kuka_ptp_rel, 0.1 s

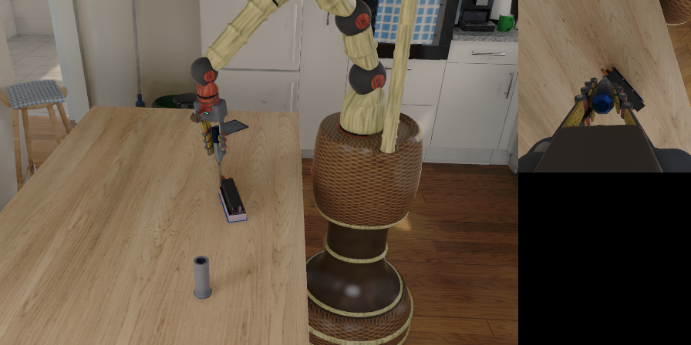R joints -28 22 19 93 -6 55 145, 532 235 180, -9 -15 -98, -92 40 2, 29. Torso joints 189. Base. Camera 330 1735 944, 4 -87 -49, -100 -5 1

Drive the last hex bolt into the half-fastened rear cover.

PTP_REL {A1 -0.09, A2 0.20, A3 -0.07, A4 -0.24, A5 0.02, A6 0.13, A7 0.07}
GRIP(14.7)
